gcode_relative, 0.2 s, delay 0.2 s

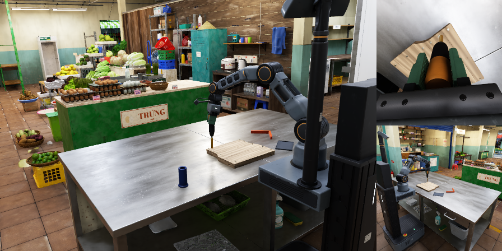R 604 138 963, 8 18 -98, 91 -42 0, 32. Base. Camera -700 1111 1415, 81 -51 -28, -54 -84 -4

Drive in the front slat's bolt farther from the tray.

G91 G1 X4.3 Y-1.1 Z-0.8 A0.0 B0.0 C0.0 S0.2
